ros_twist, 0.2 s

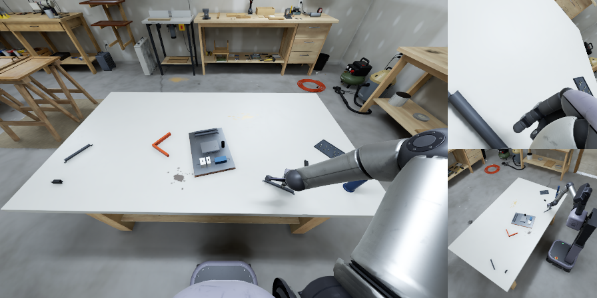R 455 -265 813, -5 3 -100, 89 -45 -6, 12, tips 13 22 105, 13 57 106, 5 37 62, -9 34 55. Base. Head 0 50. Camera 128 -2 1434, 65 0 -76, 0 -100 0

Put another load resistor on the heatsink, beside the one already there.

twist: {linear: {x: 0.018, y: 0.011, z: -0.054}, angular: {x: 0.00, y: 0.01, z: -0.03}}
gripper: {position: 0.012}
thumb: {thumb_x: 0.000, thumb_y: 0.000, thumb_z: 0.000}
index: {index_x: 0.000, index_y: 0.000, index_z: 0.000}
middle: {middle_x: 0.000, middle_y: 0.000, middle_z: 0.000}
ring: {ring_x: 0.000, ring_y: 0.000, ring_z: 0.000}
cmd_vel: {linear: {x: 0.000, y: 0.000}, angular: {z: 0.00}}
head: {pan: 0.00, tilt: 0.00}
